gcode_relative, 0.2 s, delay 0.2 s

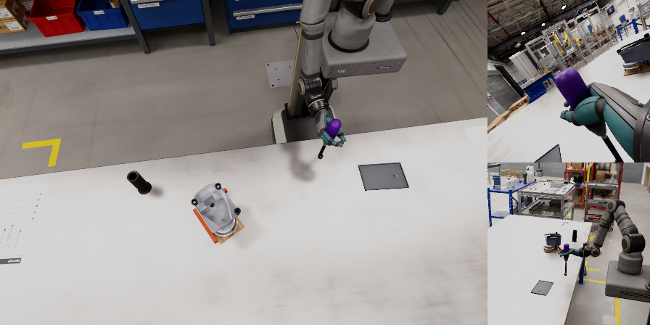R 474 -121 156, 65 72 -22, 74 -67 -1, 1, tips 13 40 103, 18 62 104, 3 44 104. Base. Camera 890 -434 870, -46 0 -89, 9 100 -4

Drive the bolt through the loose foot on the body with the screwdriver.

G91 G1 X5.4 Y-1.4 Z4.4 A0.0 B0.0 C0.0 S0.0
